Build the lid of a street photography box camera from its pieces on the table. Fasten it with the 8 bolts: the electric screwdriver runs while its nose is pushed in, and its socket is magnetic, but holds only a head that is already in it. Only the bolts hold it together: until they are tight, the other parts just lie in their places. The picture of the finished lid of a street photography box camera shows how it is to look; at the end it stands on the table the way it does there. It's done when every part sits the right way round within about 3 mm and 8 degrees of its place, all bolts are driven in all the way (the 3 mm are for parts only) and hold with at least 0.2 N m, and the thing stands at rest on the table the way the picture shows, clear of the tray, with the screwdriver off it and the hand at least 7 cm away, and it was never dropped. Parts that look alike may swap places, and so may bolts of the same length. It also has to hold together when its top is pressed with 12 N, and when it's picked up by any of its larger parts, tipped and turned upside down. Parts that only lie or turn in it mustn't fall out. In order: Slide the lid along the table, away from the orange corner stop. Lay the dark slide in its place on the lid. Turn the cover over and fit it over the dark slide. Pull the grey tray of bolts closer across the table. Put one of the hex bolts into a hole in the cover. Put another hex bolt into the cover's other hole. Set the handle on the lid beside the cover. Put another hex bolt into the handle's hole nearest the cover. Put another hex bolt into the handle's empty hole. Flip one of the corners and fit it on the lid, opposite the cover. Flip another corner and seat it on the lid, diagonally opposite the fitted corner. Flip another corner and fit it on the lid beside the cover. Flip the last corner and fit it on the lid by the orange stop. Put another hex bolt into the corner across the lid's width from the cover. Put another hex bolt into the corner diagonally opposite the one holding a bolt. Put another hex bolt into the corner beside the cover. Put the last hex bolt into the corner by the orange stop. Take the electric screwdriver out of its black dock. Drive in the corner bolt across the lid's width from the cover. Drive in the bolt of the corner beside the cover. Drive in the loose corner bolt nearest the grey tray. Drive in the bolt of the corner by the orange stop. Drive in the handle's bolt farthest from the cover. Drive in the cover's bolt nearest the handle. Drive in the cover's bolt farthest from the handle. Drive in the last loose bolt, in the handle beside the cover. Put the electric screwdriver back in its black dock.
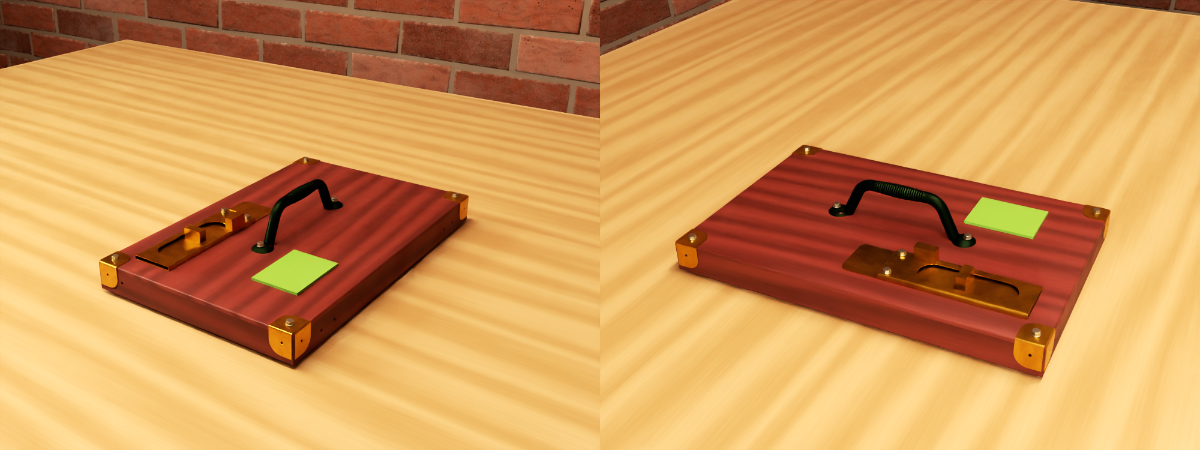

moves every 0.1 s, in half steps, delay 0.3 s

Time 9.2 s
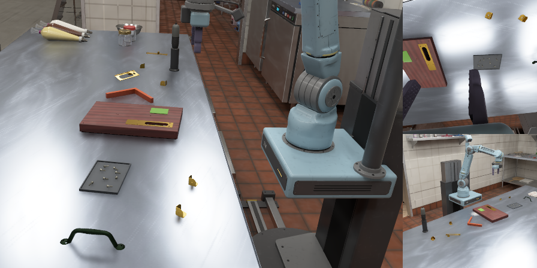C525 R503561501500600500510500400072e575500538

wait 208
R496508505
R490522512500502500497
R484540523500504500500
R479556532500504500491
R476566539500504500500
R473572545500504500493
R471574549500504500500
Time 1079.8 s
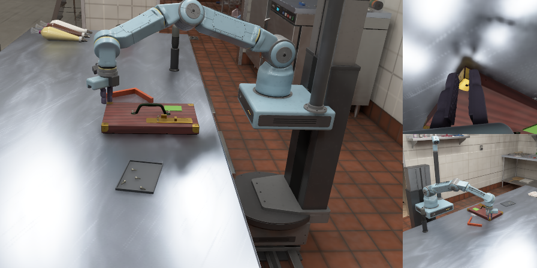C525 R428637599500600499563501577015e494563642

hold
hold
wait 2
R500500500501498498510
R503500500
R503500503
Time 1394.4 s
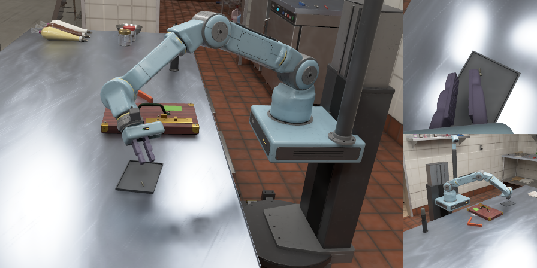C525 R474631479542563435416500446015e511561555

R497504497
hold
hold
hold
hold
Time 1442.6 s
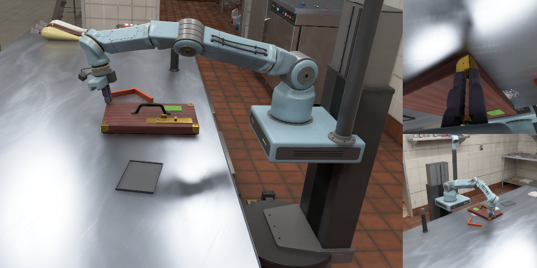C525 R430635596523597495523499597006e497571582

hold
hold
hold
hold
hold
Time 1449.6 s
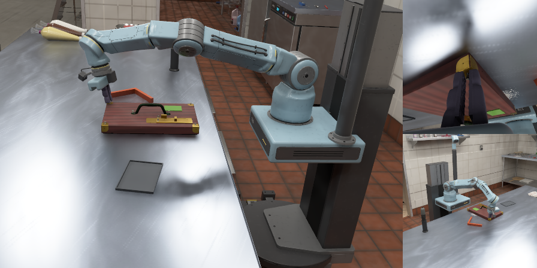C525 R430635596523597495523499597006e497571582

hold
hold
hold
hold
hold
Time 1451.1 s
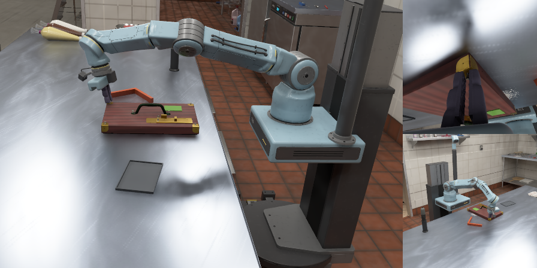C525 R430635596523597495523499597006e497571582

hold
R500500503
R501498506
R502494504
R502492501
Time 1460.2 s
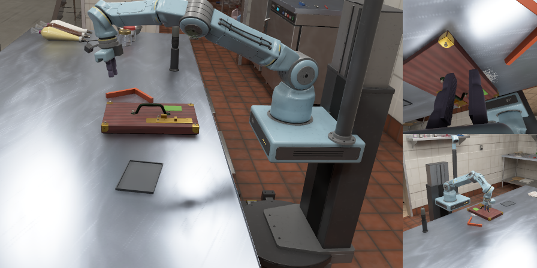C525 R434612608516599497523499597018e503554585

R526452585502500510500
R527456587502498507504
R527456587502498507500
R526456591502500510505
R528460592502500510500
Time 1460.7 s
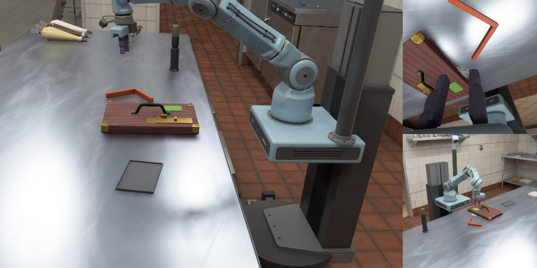C525 R441596631506600499522500598028e509540594

R530464594502498510504
R531464592502498510500
R531462592502498510504
R530466594501500508500
R527470597501500508503
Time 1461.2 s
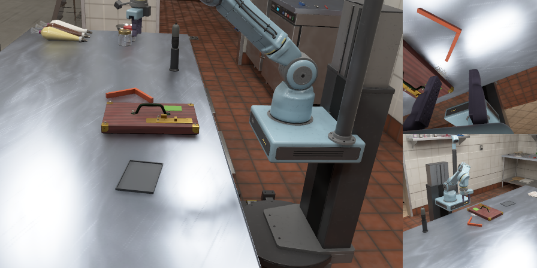C525 R449585656498600501521499598040e515533606

R527472600502498510500
R527476600504498511500
R527478600501500511500
R528480595501500511500
R528484595502498510500
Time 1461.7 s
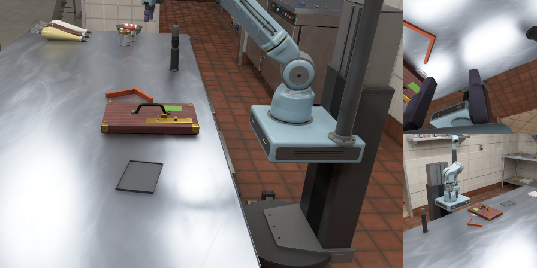C525 R457576682489599503519500598047e519531622

R531488595502498510504
R531494598501498511500
R531498598503498513500
R528508595503498513497
R529522591503500513500
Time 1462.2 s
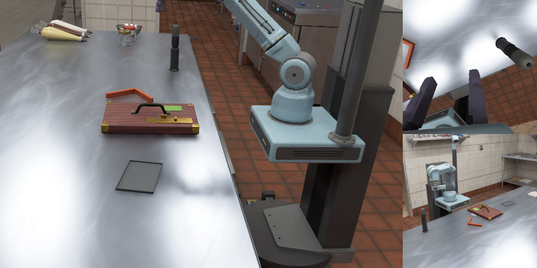C525 R465571708480598504518500598047e524534642

R523540573503500513500
R515552551501498511500
R507550526
R501534508
R498514499
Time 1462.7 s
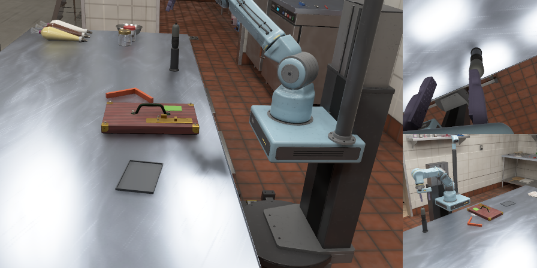C525 R473575733469595506517500598047e530543661

R500504500
hold
hold
hold
hold
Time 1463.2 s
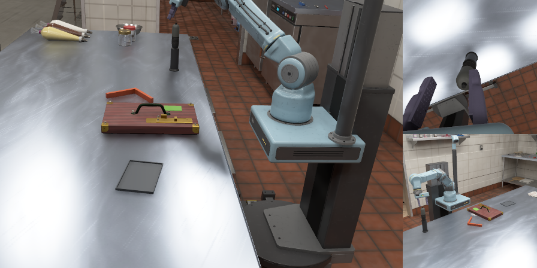C525 R474583736466594506516500599047e530544662

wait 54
R503504500
R514514501
R523526503
R522536502
R516544500500500500503
R510546498
R506546499500500500493
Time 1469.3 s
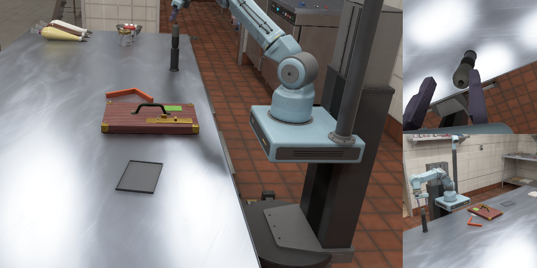C525 R477586737466594506516500599047e530542661

R502544501
R500538500
R500526497
R499514494
R498508493
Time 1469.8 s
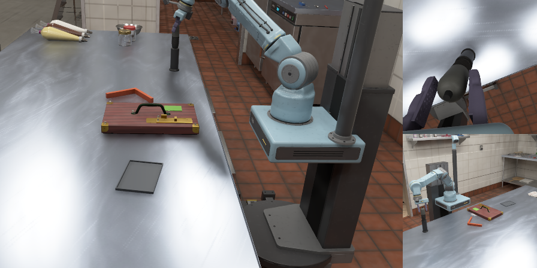C525 R479599737466594506516500599044e529542659

R498506493
hold
hold
R500502497500500500460
R501500498500500500460
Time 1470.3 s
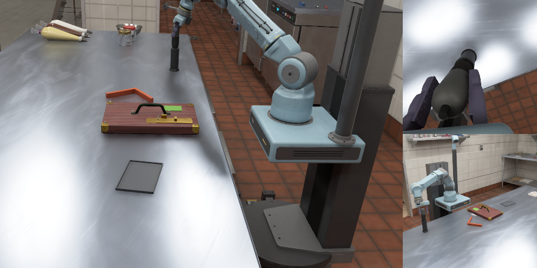C525 R479603735466594506516500599044e528543658

R500500500500500500460
hold
hold
hold
hold
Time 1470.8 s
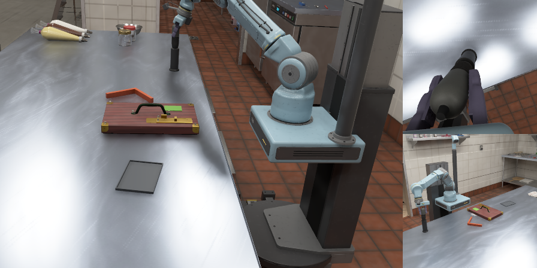C525 R479603735466594506516499599034e528542658

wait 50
R500496497
R500486497
R500470500
R500450500
R502436501
R500426500
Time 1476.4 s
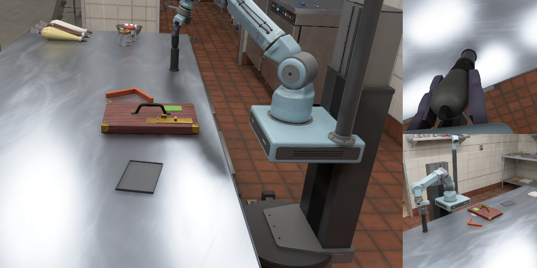C525 R479601735466594506516499599034e528542658

R500422500
R500422500
R503424500
R503434500
R501446496500496500500
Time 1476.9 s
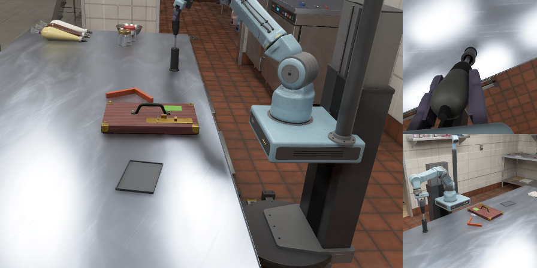C525 R479583735466594506516500599034e531539659

R504462467500486500500
R509478435500474500500
R513488405500468500500
R519500397498468499500
R521504391498470499500
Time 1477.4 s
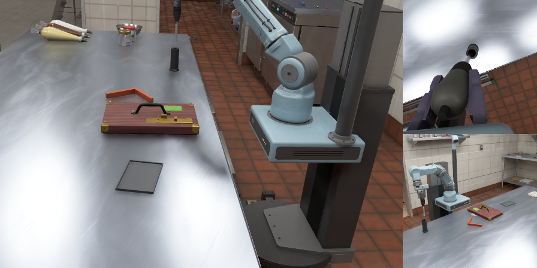C525 R480569731466594504509499600034e534537659

R519506391498472499500
R517508393498472499500
R519508394498472499500
R518508396498474499500
R516510392498472499500
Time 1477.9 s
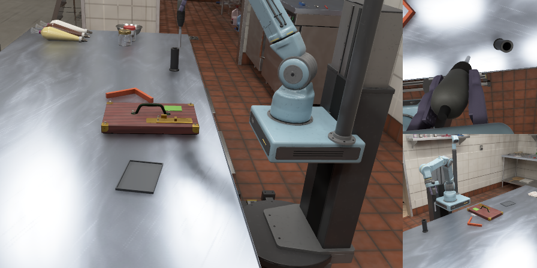C525 R484569702466594494480499598034e541517637

R516512392500472500500
R518514396500474500500
R518514396498474499500
R518514396498474499500
R518516396498474499500
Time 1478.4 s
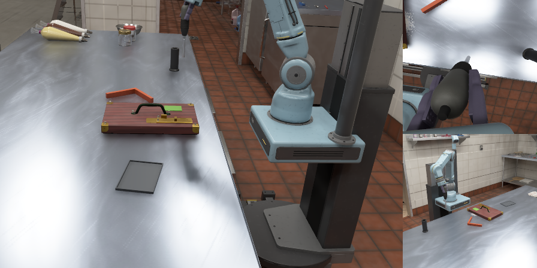C525 R488573673469594486456499590034e553506620

R516516395498474499500
R516516395498474499500
R518516396500474500500
R518518396500472500500
R518520396498472499500
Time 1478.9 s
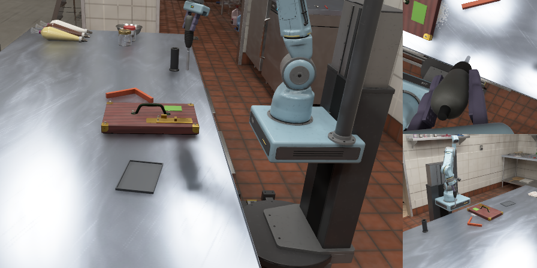C525 R493578644474594478435499576034e566500611

R519522397498472499500
R518524401498470499500
R516528417500470500500
R511530439500474500500
R505532465498482499500
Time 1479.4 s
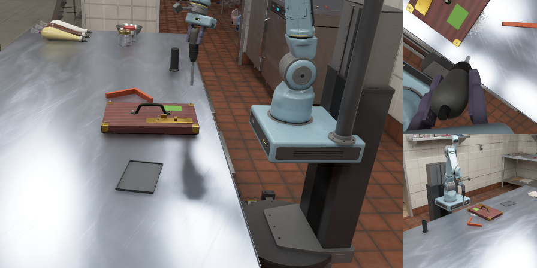C525 R498584615481594472417500556034e575498606

R502530488
R500518500
R502504501500500500500
hold
hold
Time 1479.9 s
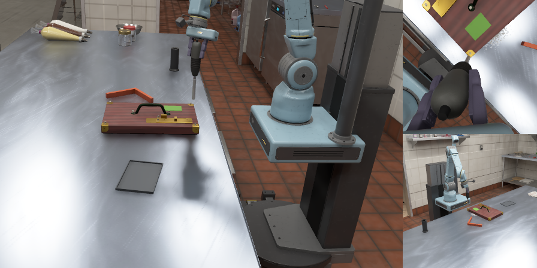C525 R499592604486594469409500542034e572498604

hold
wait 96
R497500495503500497500
R487504487507500495500
R481506479511500493500
R476506475513500490500
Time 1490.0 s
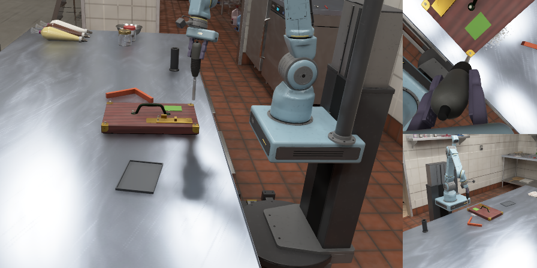C525 R499593604486594469409500542034e572498604

R479506478510500490500
R486506486507500495500
hold
R498498499
hold
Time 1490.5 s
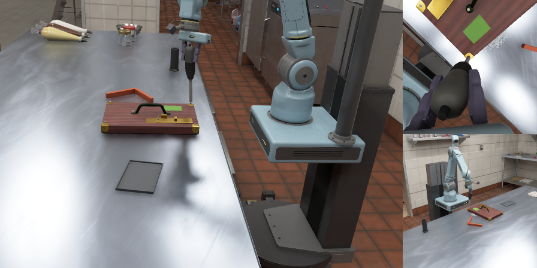C525 R494595598493597478409503542034e566500600

hold
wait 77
R502502501
R504506501
R504508501
R503508500
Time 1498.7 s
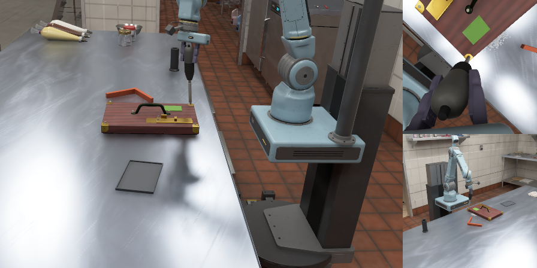C525 R494595598493598479409502542034e565500600

R500510500
hold
hold
R501506498
R501508498
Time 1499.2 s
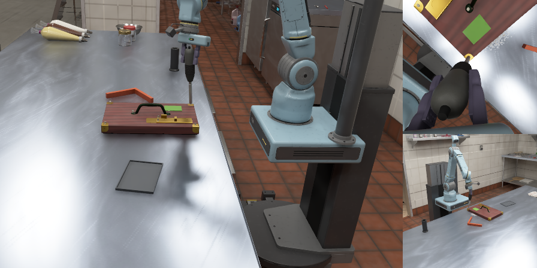C525 R494596598493598479409502542034e564500600

hold
R502506501497500500500
R505506507493500502500
R508506512491500505500
R513506516488502508500
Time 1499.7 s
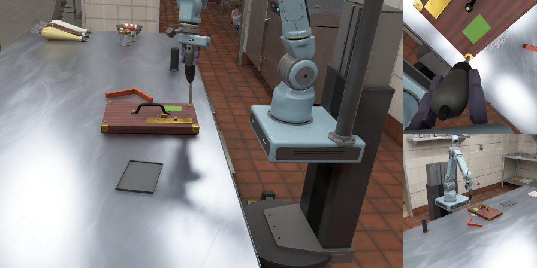C525 R494597598493598479409502542034e564500600

R510506516488500508500
R509506515489500507500
R507508511493500505500
hold
hold
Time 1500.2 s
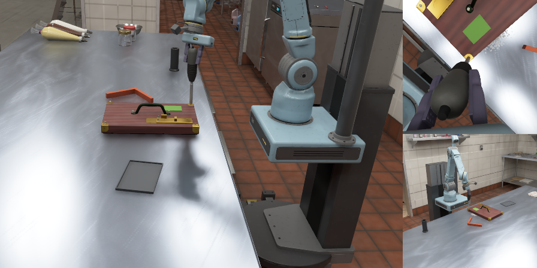C525 R496597602487595470409501541034e566500602

hold
hold
hold
hold
R500508500
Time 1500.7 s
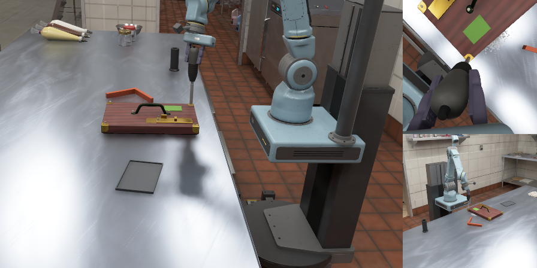C525 R497597603486594468409500542034e567499603

hold
R500508500
hold
R500508500
hold
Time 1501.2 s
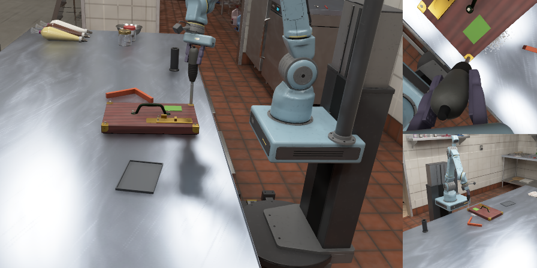C525 R497597603486594468409500541034e567499603

R500510500
hold
R500508500
hold
hold
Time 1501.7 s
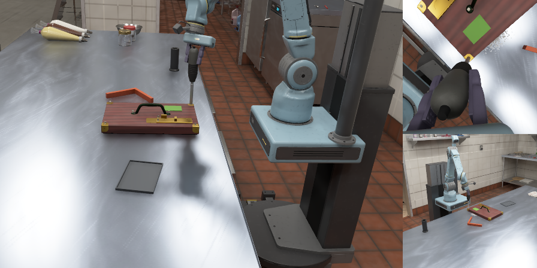C525 R497597603486594468409500542034e567500603

R500508500
hold
R500508500
hold
R500510500
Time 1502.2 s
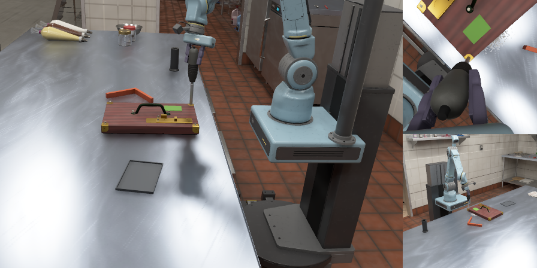C525 R497597603486594468409500542034e567500603

hold
R500508500
hold
hold
R500508500
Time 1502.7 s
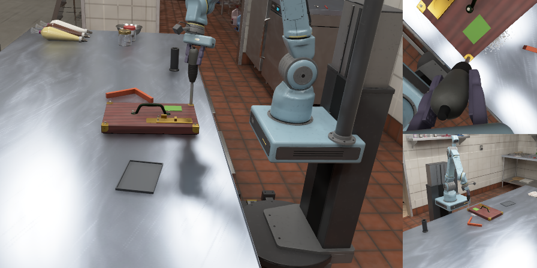C525 R497598603486594468409500542034e567500603

hold
R500510500
hold
hold
hold
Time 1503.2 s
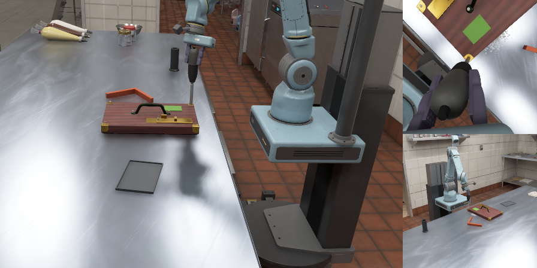C525 R497598603486594468409500541034e567500603

hold
hold
hold
R500508500
hold
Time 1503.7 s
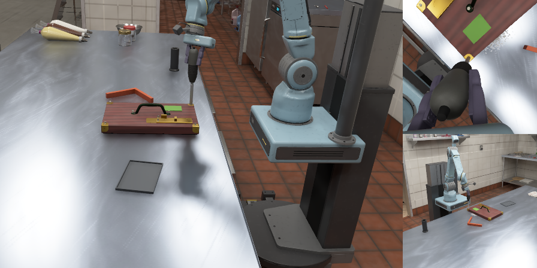C525 R497598603486594468409500541033e566500603

hold
hold
hold
hold
hold
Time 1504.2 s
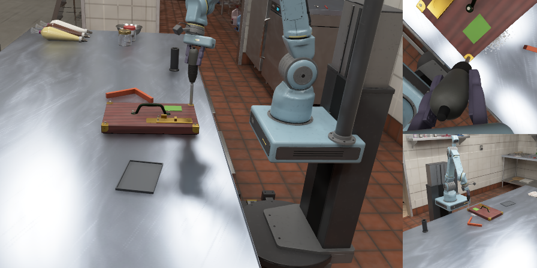C525 R497598603486594468409500541033e566500603

hold
hold
hold
hold
hold
hold
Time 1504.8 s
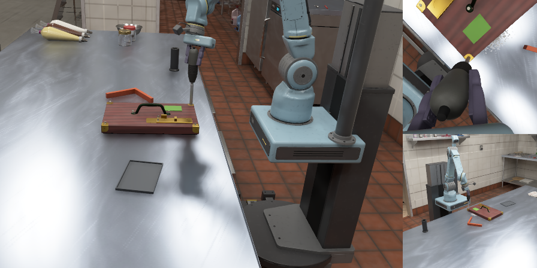C525 R497598603486594468409500541033e566500603

hold
hold
hold
hold
hold
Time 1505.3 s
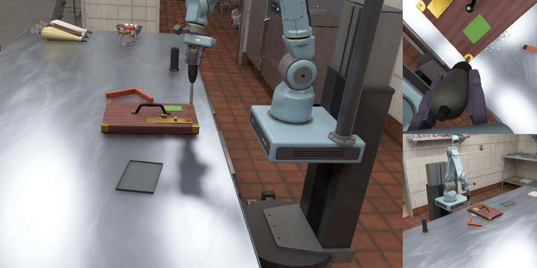C525 R497598603486594468409500542033e566500603

hold
hold
hold
hold
hold
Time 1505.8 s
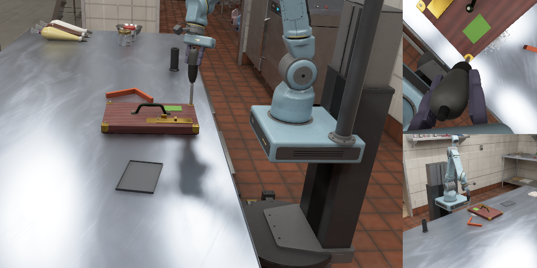C525 R497598603486594468409500542033e566500603

hold
hold
hold
hold
hold
hold
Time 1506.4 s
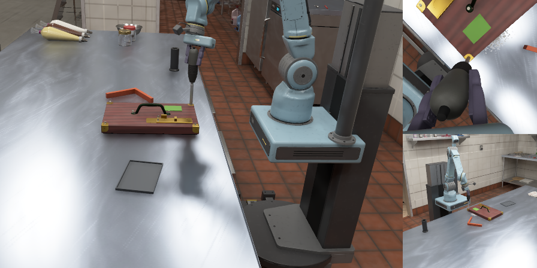C525 R497598603486594468409500542033e566500603

hold
hold
hold
hold
hold
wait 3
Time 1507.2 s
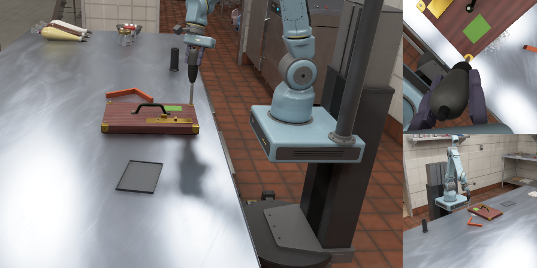C525 R497598603486594468409500542033e566500603

hold
hold
hold
hold
hold
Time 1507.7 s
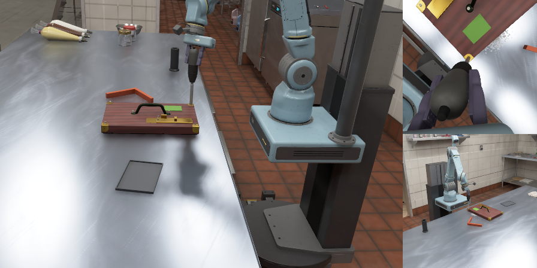C525 R497598603486594468409500542033e566500603

hold
hold
hold
hold
hold
hold
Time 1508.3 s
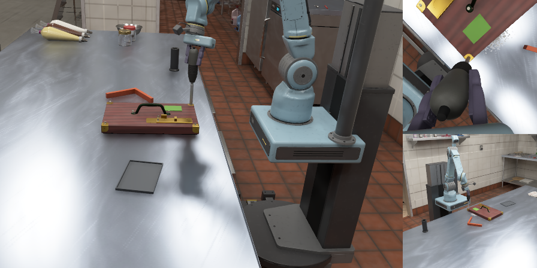C525 R497598603486594468409500542033e566500603

hold
hold
hold
hold
hold
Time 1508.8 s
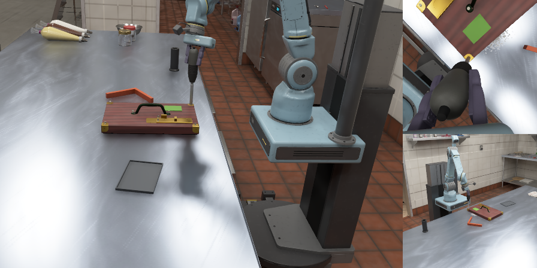C525 R497598603486594468409500542033e566500603

hold
hold
hold
hold
hold
hold
